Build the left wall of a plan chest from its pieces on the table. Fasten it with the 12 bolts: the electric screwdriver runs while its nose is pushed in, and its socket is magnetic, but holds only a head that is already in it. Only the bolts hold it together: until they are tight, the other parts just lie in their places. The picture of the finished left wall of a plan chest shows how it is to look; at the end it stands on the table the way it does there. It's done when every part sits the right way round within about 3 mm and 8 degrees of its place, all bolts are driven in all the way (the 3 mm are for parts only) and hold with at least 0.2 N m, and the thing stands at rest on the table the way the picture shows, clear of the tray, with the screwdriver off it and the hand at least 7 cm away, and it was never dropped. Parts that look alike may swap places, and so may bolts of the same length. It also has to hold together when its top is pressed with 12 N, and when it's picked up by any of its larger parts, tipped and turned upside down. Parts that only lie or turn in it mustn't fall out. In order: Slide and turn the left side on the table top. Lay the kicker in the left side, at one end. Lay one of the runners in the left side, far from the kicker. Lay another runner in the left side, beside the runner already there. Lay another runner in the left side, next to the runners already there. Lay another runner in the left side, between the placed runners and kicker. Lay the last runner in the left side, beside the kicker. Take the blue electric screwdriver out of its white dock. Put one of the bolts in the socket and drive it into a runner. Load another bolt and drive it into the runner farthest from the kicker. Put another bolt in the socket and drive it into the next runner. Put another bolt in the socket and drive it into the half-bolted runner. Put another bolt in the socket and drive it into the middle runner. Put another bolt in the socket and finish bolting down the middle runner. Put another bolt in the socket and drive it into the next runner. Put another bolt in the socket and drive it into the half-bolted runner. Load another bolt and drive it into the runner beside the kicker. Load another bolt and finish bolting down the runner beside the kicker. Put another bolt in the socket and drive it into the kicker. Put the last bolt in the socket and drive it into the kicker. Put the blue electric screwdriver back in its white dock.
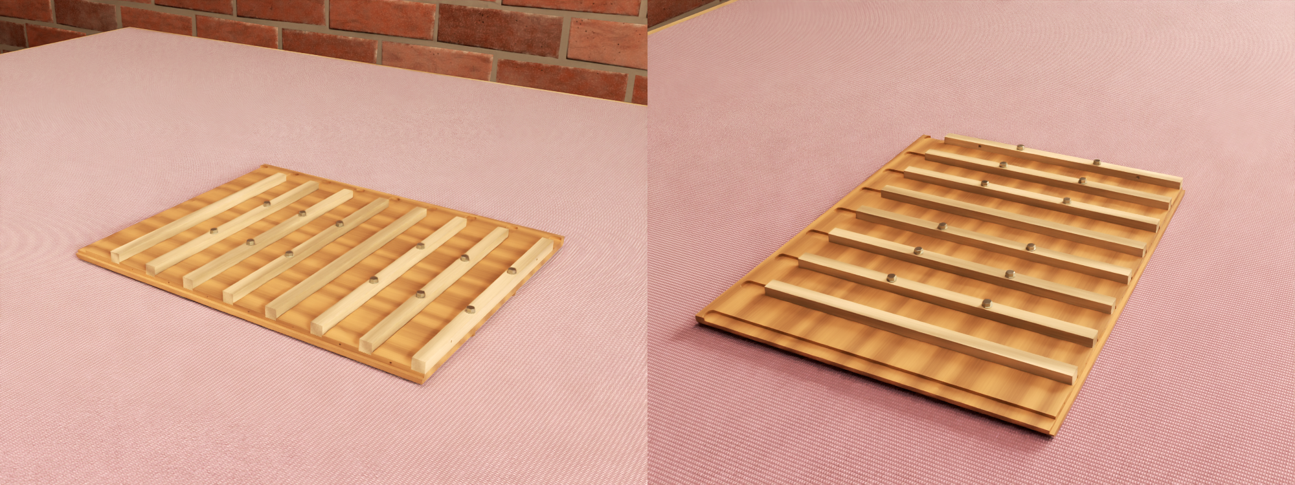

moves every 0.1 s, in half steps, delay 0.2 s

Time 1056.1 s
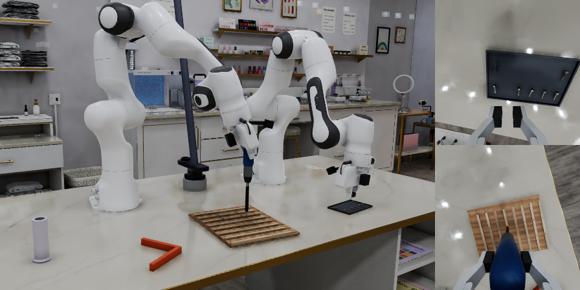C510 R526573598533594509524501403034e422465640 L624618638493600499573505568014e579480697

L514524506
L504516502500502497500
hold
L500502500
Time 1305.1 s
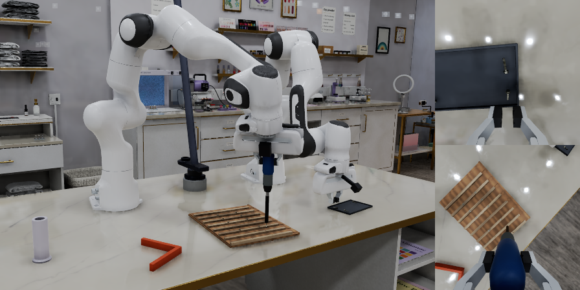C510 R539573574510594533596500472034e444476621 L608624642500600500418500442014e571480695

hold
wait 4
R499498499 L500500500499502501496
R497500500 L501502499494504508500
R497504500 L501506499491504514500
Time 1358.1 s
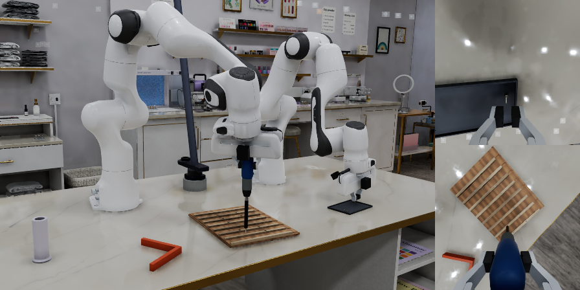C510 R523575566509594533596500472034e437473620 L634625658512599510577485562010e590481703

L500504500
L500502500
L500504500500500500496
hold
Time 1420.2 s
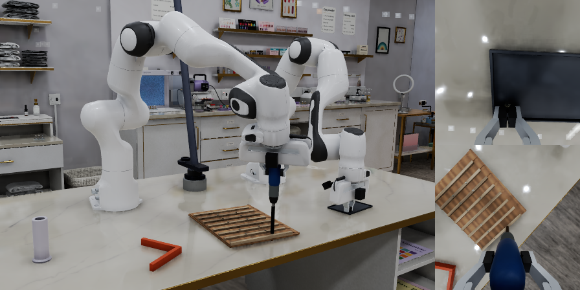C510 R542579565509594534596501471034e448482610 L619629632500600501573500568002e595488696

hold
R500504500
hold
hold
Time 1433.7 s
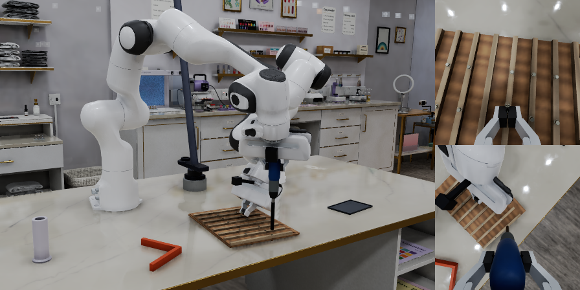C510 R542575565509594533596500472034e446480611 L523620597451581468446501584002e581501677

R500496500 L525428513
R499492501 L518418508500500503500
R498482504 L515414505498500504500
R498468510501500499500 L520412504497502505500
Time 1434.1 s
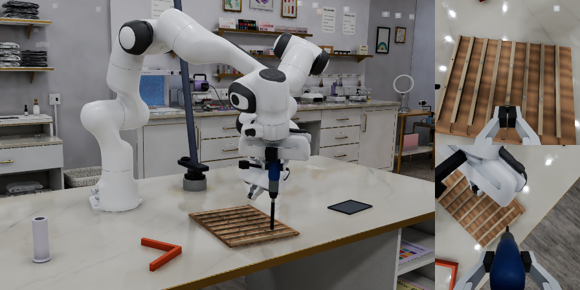C510 R542575565509594534596501472034e446480611 L528606600450580468446500584002e580489686

R495452518502500496500 L525414504495502507500
R488438535505498493500 L536426508492500512500
R483424550506498489500 L548444511489500521500e518476553
R481418563509500486500 L559472515484500530500
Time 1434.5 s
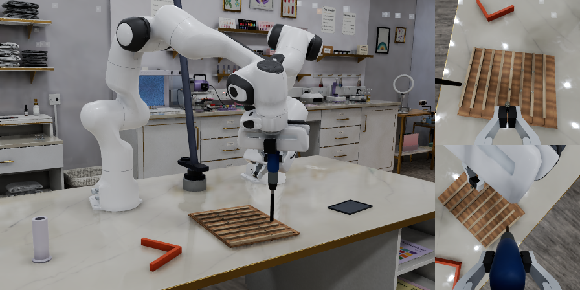C510 R541568568511593534596499472034e444478614 L533589601447577465446501584002e576478700

R481416568512500484500 L563498513480500534500
R482416570515498481500 L559522512478500536500
R484416566514500480500 L549538513480500531500
R485424562514500480500 L533536510486500523500
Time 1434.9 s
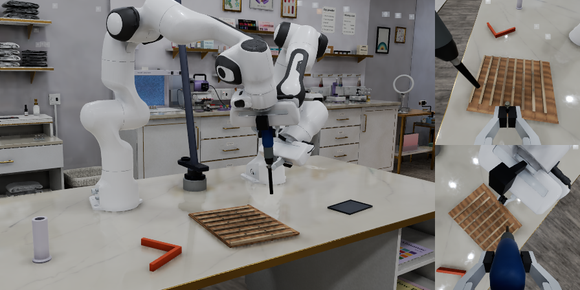C510 R537551581521589541595490472034e434470625 L544584604434561456445501584002e583475708

R490442555514500482500 L518526505492500515500
R495476539511500488500 L508512500
R501502526
R505514512503498497500 L500500500
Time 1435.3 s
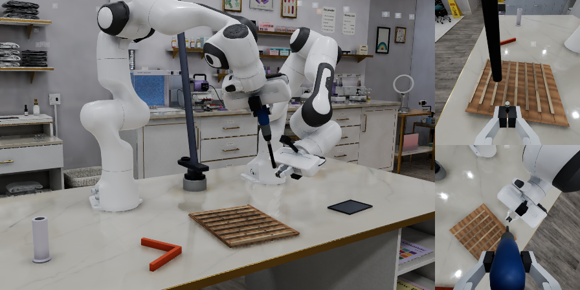C510 R535538594533581548593479470034e424466636 L551591606425545451445500584002e598483707

R507510505
R503506500
hold
hold
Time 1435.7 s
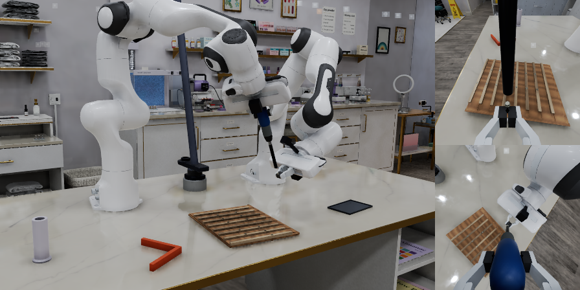C510 R536540596534580550593478471034e423466637 L551591606426546451445500584002e599483707

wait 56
R503504500
R504512502
R505518503
R505518503
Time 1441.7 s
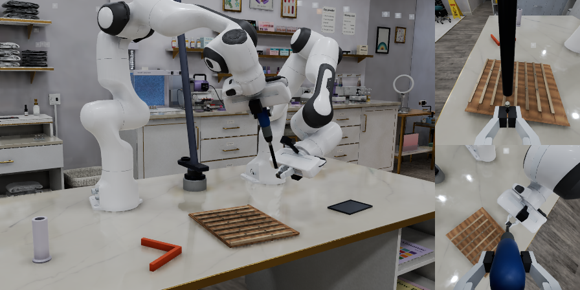C510 R536540596534580550593478471034e424466637 L551591606426546451445500584002e599483707

R505514503 L500498500
R504512502
R504508502
R503510503
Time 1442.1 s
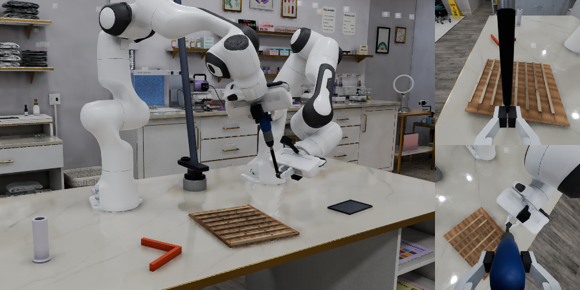C510 R537544597534580550593478471034e425466635 L551591606426546451445500584002e599483707

R504512504
R504514504
R504514504
R503508503
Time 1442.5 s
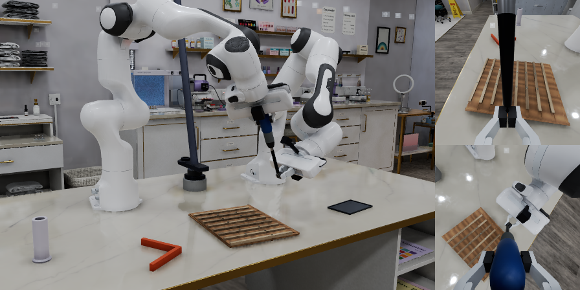C510 R538545597534580550593478471034e426466635 L551591606426546451445500584002e599483707

R499500501500502500500
R496492498
R497492500
R500498500 L499496499500500500490
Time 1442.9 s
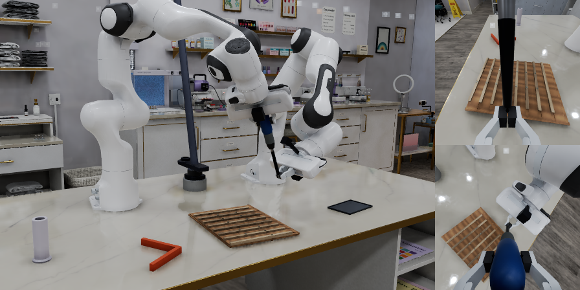C510 R538546597534580550593478471034e426466635 L551591606426546451445500584002e599483707

L500500500
hold
hold
L500498500500500500505
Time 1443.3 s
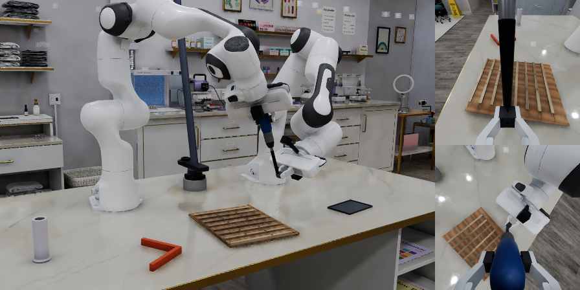C510 R538545597535580550593478470034e425466635 L551591606426546451445500584000e599483707

hold
hold
hold
L500498500499500501505
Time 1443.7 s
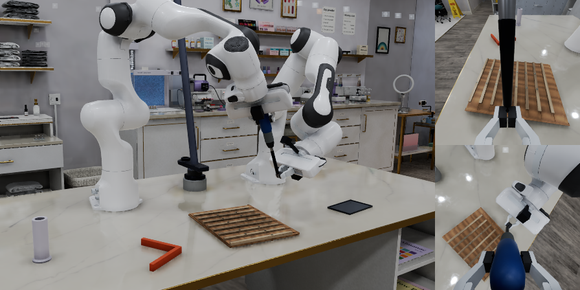C510 R538545597535580550593478470034e425466635 L551591606426546451445500584002e599483707

hold
L500500500500500500500
hold
hold
L500498500
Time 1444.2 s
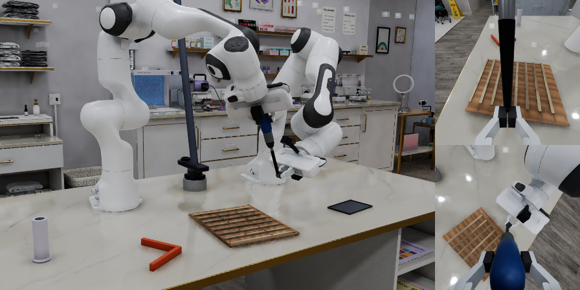C510 R538545597535579550593478470034e425466635 L551591606426546451445500584002e599483707

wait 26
L499500499500500500518
hold
hold
hold
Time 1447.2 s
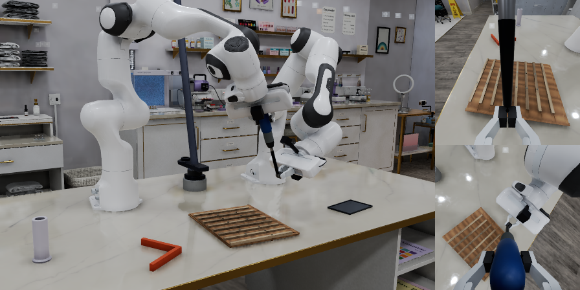C510 R538545597535580550593478470034e425466635 L551591606426546451445500584005e599483707

L501500501
hold
hold
hold
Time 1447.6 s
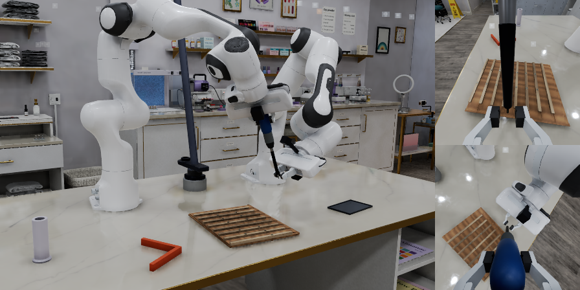C510 R538545597535580550593478470034e425466635 L551591606426546451445500584020e599483707

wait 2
R499498499 L501498501
R495498497 L508496506
R489500488499500501500 L515492511
R481504476498500504500 L522488515501502499500
R478516458495500510500 L515494511506504492500
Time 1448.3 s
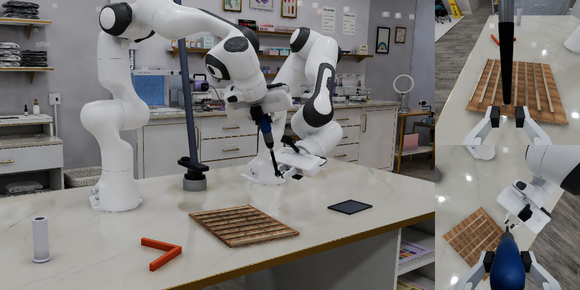C510 R537545597535580550593478470034e425466635 L552590607426546451445500584020e598482708

R478534436489500515500 L494514503511506482500
R479548420486498520500 L468536494516510473500
R483554406485500522500 L446556484520514463500
R483556400485500522500 L435564475521516460500
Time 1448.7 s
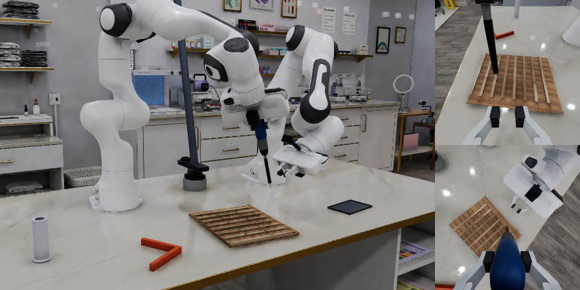C510 R532550586527585545595485471034e427467632 L553591608428555456448500585020e595479709

R483558403488500519500 L432566475519514464500
R483554416489500515500 L443558478513512472500
R487550431491502511500 L457542485507508481500
R493542453493502507500 L475524490502504487500
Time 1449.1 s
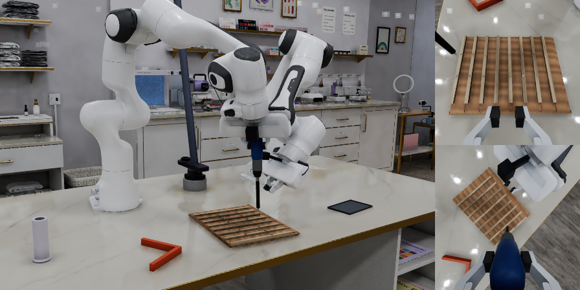C510 R529562566513592537596497473034e434471621 L540604604441576473458499591020e586484696

R496536474 L488510495
R499526490499500501500
R500518497
R500510500
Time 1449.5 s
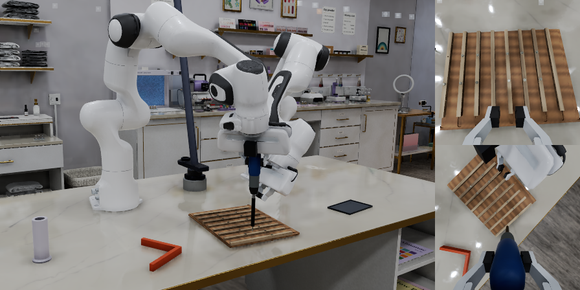C510 R527571558509594533596500472034e438475614 L536609602445580477461500592020e581487690

hold
hold
hold
hold
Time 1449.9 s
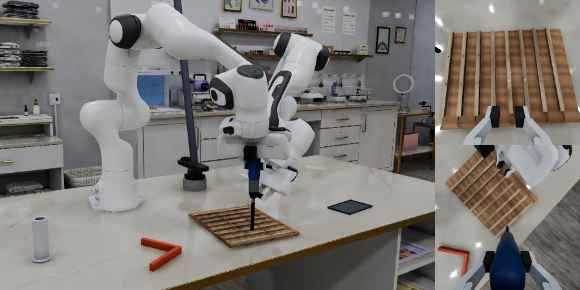C510 R527573558509594533596501472034e439476613 L536609602445580476461500592020e581487690

hold
hold
hold
hold
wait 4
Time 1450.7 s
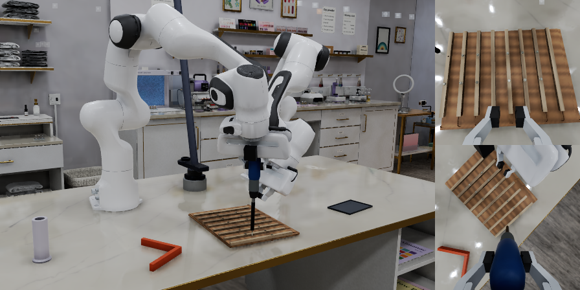C510 R527573558509594533596501472034e439476613 L536609602445580477461500592020e581487690

hold
hold
hold
hold
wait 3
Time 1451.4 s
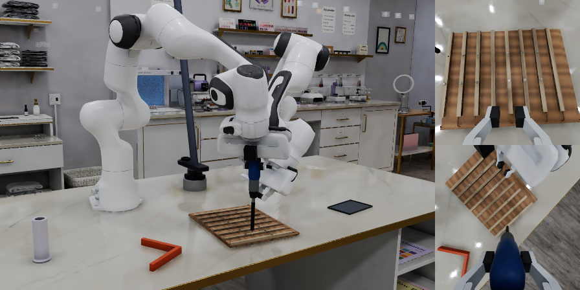C510 R527573558509594533596501472034e439476613 L536609602445580477461500592020e581487690

hold
hold
hold
hold
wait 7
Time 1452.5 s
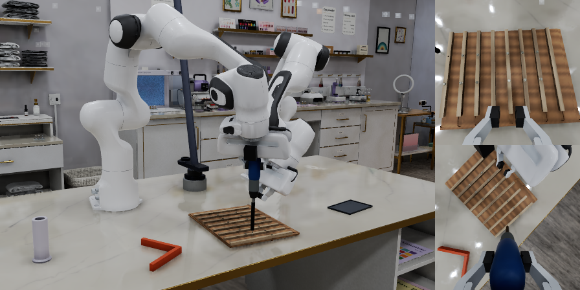C510 R527573558509594533596501472034e439476613 L536609602445580477461500592020e581487690

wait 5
R500500500
R500504500
R501508501
R501508501
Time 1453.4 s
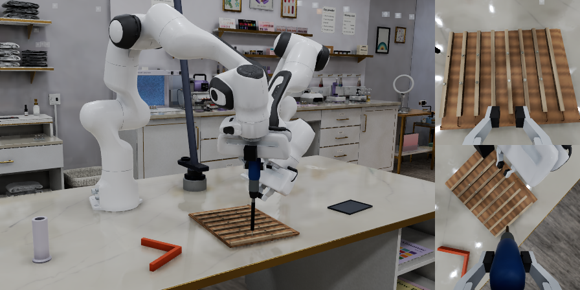C510 R527573558509594533596501472034e439476613 L536609602445580477461500592020e581487690

R500506500
hold
hold
hold
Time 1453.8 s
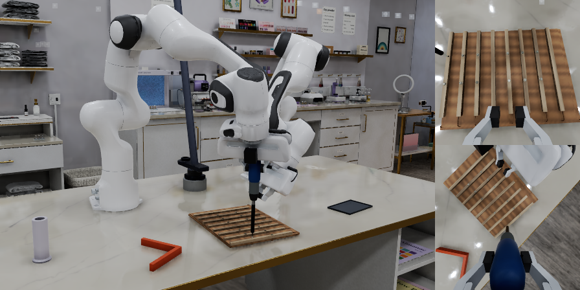C510 R527575558509594533596501472034e440477612 L536609602445580477461500592020e581487690

hold
hold
hold
hold
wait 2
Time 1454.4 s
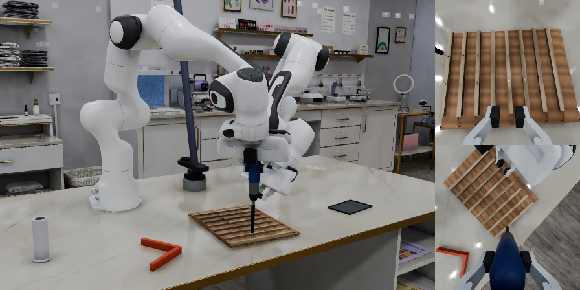C510 R527575558509594533596501472034e440477612 L536609602445580477461500592020e581487690

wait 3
R500500500
hold
R500502500
hold
hold
